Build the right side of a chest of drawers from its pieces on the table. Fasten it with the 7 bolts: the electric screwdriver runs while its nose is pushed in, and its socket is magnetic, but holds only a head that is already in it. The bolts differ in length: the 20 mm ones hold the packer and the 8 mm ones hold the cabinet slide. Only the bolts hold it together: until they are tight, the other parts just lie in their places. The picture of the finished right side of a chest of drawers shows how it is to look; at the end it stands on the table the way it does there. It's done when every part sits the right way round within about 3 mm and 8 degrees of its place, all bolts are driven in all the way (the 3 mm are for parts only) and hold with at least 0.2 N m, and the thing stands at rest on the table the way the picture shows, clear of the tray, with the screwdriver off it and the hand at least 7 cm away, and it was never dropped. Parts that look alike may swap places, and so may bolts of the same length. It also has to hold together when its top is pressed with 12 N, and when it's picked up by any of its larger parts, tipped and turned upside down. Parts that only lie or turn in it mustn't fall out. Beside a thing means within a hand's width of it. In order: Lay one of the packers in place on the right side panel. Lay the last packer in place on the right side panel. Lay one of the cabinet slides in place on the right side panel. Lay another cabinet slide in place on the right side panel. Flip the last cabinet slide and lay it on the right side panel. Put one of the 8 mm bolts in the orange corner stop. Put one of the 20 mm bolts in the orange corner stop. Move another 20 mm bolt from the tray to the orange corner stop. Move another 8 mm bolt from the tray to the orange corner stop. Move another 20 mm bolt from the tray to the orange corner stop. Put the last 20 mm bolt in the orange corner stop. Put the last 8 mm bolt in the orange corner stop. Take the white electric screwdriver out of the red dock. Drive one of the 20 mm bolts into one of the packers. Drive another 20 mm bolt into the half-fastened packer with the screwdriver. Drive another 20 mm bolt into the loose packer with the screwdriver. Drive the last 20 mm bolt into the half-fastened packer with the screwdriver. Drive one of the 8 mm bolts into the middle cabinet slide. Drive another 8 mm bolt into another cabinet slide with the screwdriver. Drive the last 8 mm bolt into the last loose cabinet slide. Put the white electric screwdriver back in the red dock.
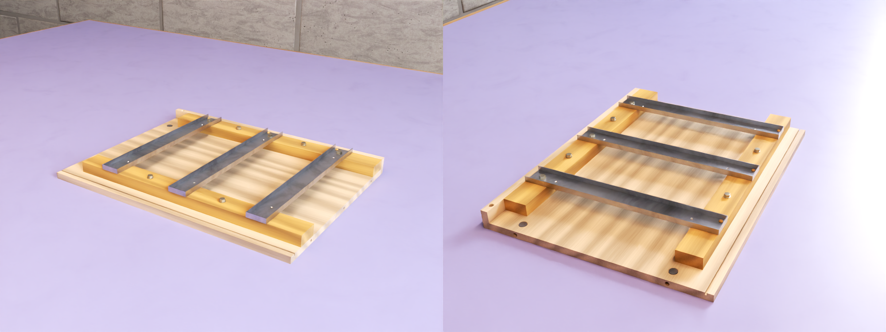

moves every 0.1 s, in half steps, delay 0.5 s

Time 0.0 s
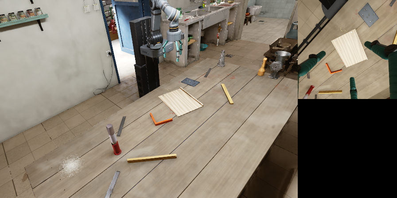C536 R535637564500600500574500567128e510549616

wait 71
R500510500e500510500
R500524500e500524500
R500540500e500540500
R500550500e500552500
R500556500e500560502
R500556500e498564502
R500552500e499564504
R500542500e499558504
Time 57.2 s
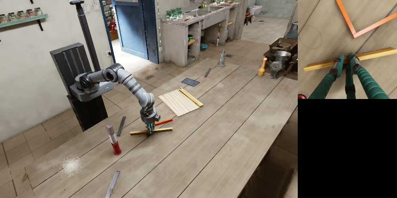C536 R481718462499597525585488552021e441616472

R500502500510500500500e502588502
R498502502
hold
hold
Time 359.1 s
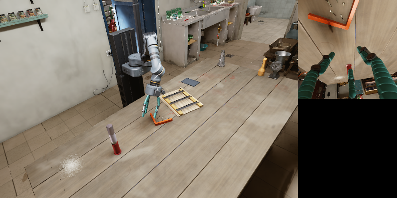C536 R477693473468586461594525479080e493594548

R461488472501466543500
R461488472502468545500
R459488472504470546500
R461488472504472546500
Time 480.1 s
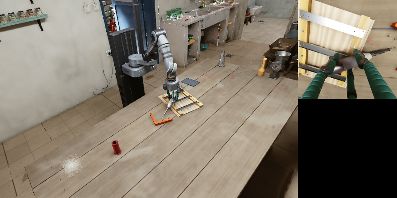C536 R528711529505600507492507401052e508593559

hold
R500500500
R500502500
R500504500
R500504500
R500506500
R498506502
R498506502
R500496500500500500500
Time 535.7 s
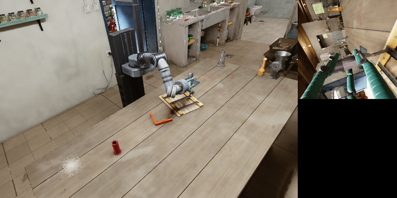C536 R566683550562524575526584452052e505623531

R518504525485500514500
R520506526481500517500
R523508530479500517500
R523510530480500519500
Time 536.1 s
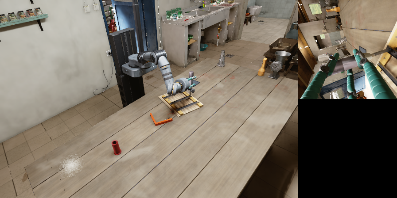C536 R568683552560530574523582448052e507618534

R525512531480498519500
R525514529478498519500
R523516530477500517500
R521512528477502517500
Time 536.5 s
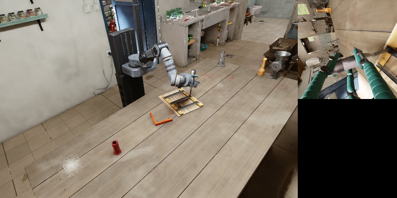C536 R572684557556548568512576436052e511607544

R520506526477500517500
R517498523477500517500
R510490516477500517500
R498488502479500517500
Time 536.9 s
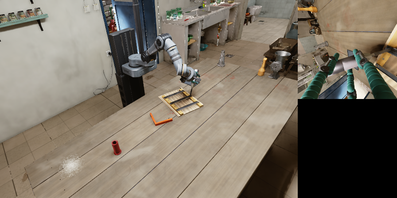C536 R578687564546568557502564423052e518598557

R482492484483498514500
R465502465484498512500
R449510448486500511500
R439514440488500511500
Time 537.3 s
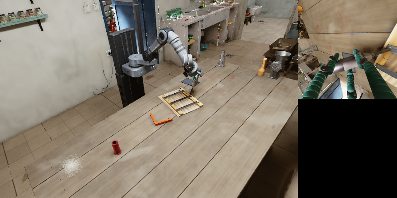C536 R581688568538581546494551414052e522593567

R434514435488498509500
R434516435488498511500
R435516437488500511500
R437516438486500511500
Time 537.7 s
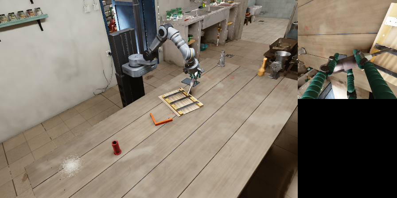C536 R575688562527590533490537408052e521589573

R435518437486500511500
R435518437486500511500
R436518434488498511500
R439516436488498511500
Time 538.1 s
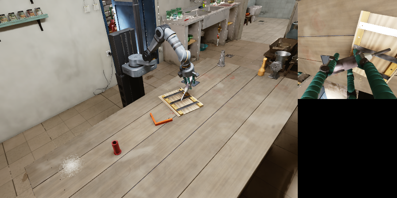C536 R560692548520595525488528405052e516589568

R441518439488500509500
R450524452490500508500
R463530465491500506500
R478534476495500503500
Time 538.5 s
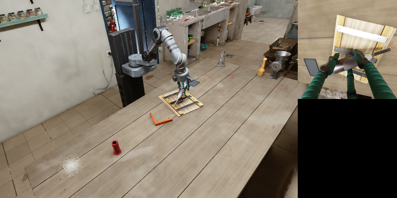C536 R546697534513598516487518402052e512590563

R490536490
R495530495
R498522500498500500500
R500516502
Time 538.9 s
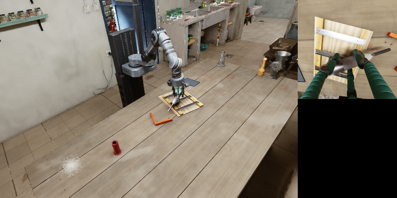C536 R536702523507599509486509401052e509592558

R500510502
R500504500
hold
hold
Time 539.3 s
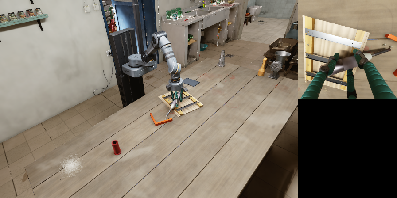C536 R534710521506600508486508401052e510596554

hold
hold
hold
hold
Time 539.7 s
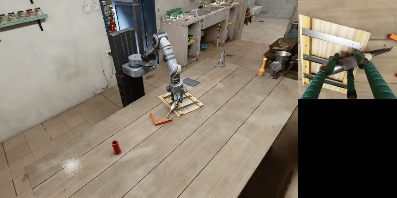C536 R534711521506600507486508401052e510597554

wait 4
R500500500
R498504500
R498506500
R500506500
R500506500
R500506502
R500498500500500500500
R500496500
hold
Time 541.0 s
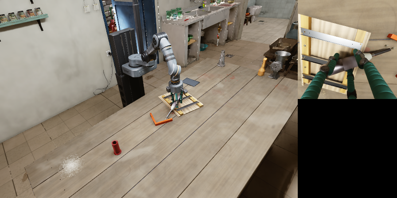C536 R534712521506600507486508401052e510597553

R498496500502500500500
hold
R500498502
hold
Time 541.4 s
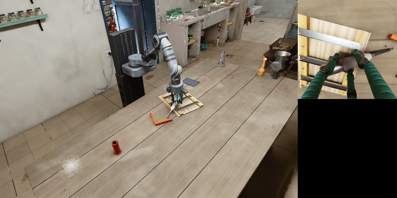C536 R534713521505600506486506401052e511598554

hold
hold
hold
R500498500
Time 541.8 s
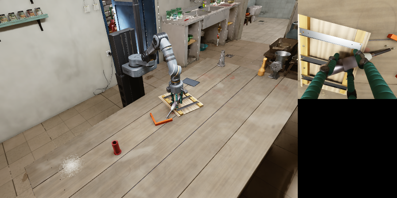C536 R534713521506600507486507401052e511598554

R500498500500500500500
R500498498498500502500
R499498494497500503500
R498498492
R493498489
R493498485498502502500
R492500483497504503500
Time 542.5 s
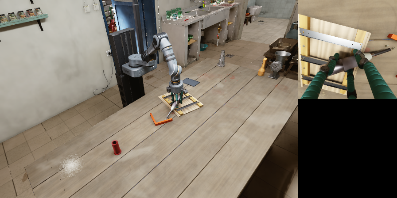C536 R534713521505600506486507401052e511598554

R492500483497504503500
R490500482498504500500
R487500480498504500500
R485500481
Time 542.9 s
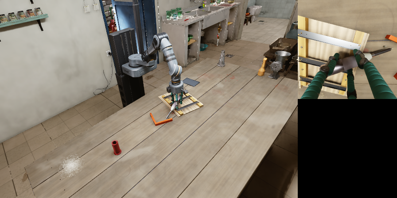C536 R533713519504600505486506401052e511598553

R491500479498506502500
R497498478498512502500
R506498472498518500500
R513498466498526500500
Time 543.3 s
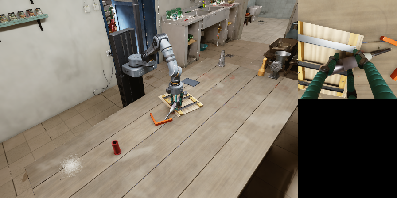C536 R531714515503600503482504402052e510600551

R514496462500530500500
R510498463498528500500
R500498471498520498500
R489498480498510498500
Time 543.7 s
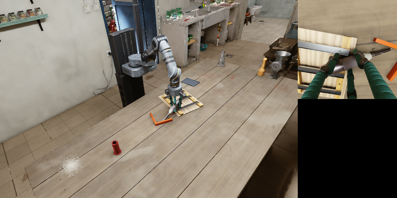C536 R530714511502600502476503403052e510602549

R480496484
R477496489
R475496491
R477498491
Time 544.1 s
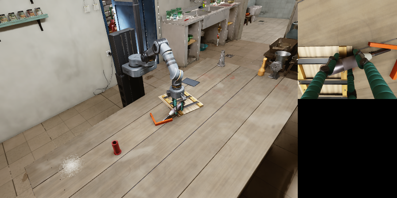C536 R532714503502600502456503410052e510607545

R482498494
R488498494
R494496499500496500500
R497492503502494498500
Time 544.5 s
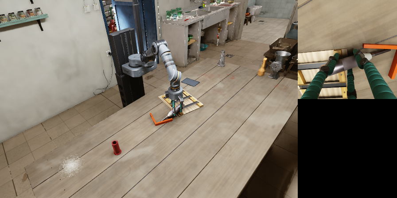C536 R528714500503600501452503412052e507606544

R494486510503488493500
R492480518506484488500
R494480518508484490500
R495484515506488492500
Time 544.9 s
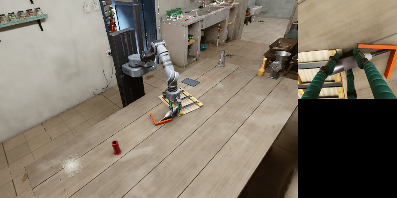C536 R525714499503600502453503412052e505606543

R498492509503494497500
R499496504502498500500
hold
hold
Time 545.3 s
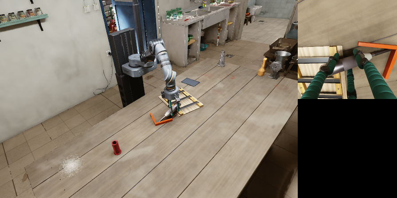C536 R523712502509600505460508409052e501603543

hold
hold
hold
hold
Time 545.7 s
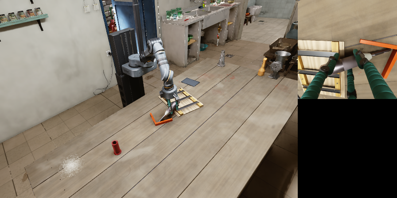C536 R523711503511599508465511407052e500602543

hold
R500500498500502500500
R500504492
R498506490
R496504493
R497502495
R495500495
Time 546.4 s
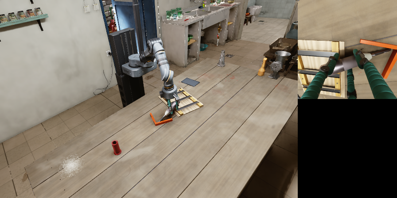C536 R523711503511599508464511407052e500603543

R492500494
R492502494
R494502493
R492504490
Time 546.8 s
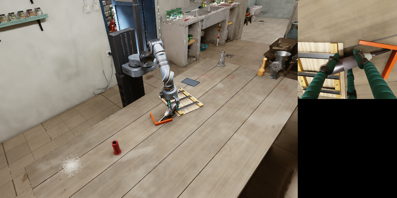C536 R523712502510599508462511408052e501604542

R489504488
R489504488
hold
hold
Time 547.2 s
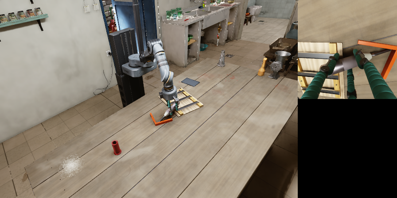C536 R522712502510599508462511408052e500604541

R495502495
R500498500
R500496502
R503492505
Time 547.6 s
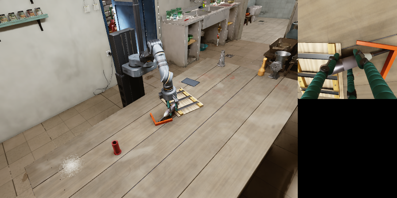C536 R521712501510599508462511408052e500605540

R506488509
R513484513
R517480521
R516474527
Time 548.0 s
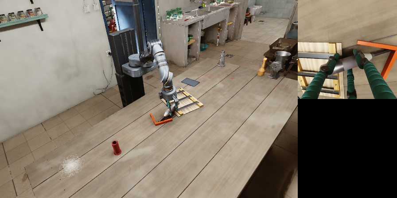C536 R522712502510599508462511408052e500604541

R514474526
R513478522
R509486514502500502500
R503492505
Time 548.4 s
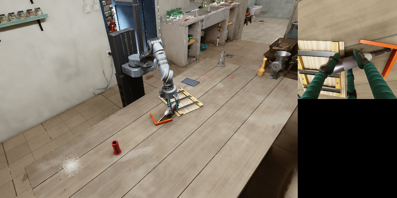C536 R524709504511599508464511407052e501601544

R500496502
hold
hold
hold
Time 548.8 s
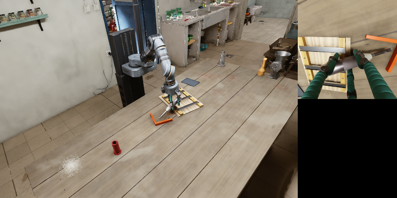C536 R527705509510599508464511408052e503597548

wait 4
R502496502
R511490504503500495500
R523480509506502490500
R534468515511502483500
R548458522515504476500
R559450526520504469500
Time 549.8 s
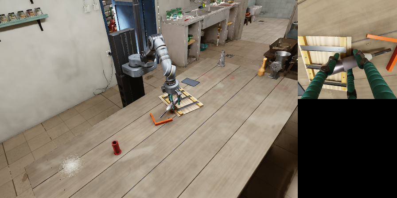C536 R527705509510599508464511408052e503597548

R565446526521504467500
R565446526523504466500
R563446525523504466500
R561448523523504464500
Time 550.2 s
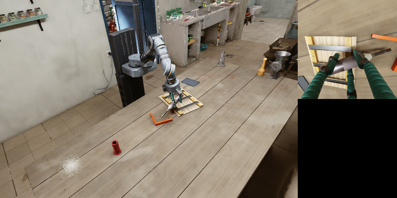C536 R533700512520597514464520409052e501597548

R556452522523504464500
R556456520525504466500
R553460519525504466500
R551464517523504466500
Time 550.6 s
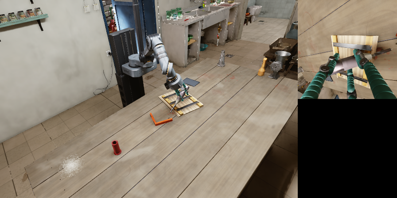C536 R547689517543586528469543415052e498597545

R549466518523504466500
R547472518524504468500
R544478515524504468500
R538486512521502473500
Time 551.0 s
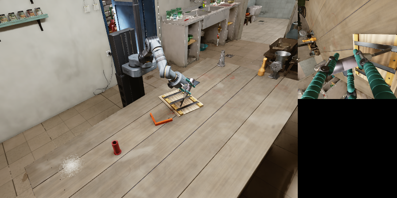C536 R558680521561569538479561424052e497600542

R528496508516502478500
R520506508511502485500
R510516506506500492500
R503522503503500497500
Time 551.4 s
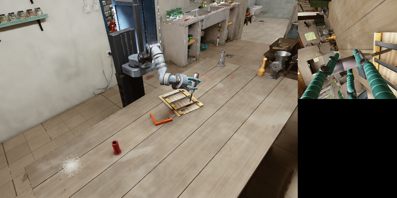C536 R570673526578541547497578438052e498610535

R500522500
R498520500
R498514500
R500508500
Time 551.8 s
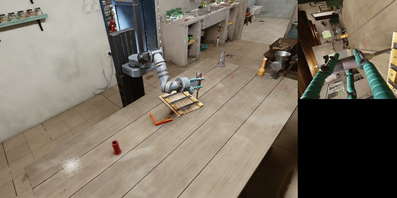C536 R576673527583523550509584446052e500618532

R500504500
hold
hold
hold
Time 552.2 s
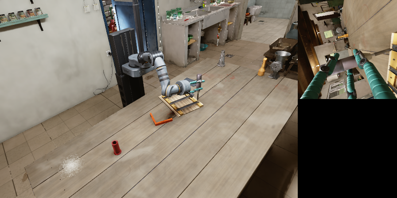C536 R576678528584522550509584447052e500621531

hold
hold
hold
hold
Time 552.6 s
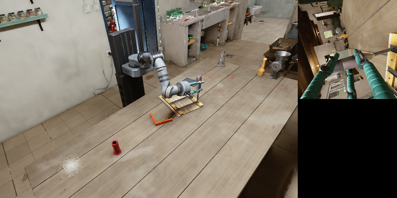C536 R576679528584522550509584447052e501622530

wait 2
R498498498
R497502495
hold
R500502498
R500502500
R500502502
hold
R500500502
R498502502
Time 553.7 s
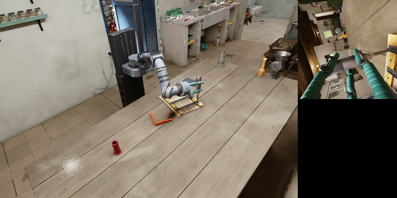C536 R576680527584522550509584447052e500623530

hold
R498502500
R500504500
R500506500
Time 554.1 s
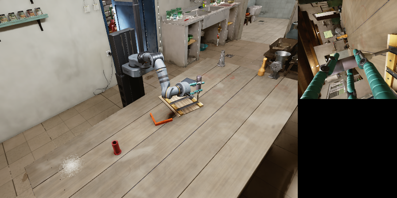C536 R576680527584522550509584447052e500623530

R500504500
R500498500
hold
hold
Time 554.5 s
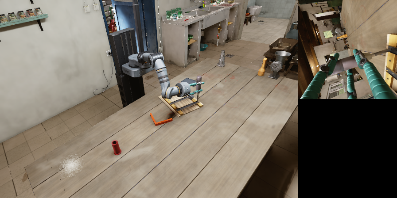C536 R576681527584522550509584447052e501624530

hold
hold
hold
hold
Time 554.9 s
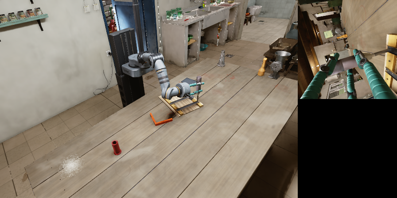C536 R576682527584522550509585447052e501624530

hold
R498502500
R498504500
R498506500
R500510500
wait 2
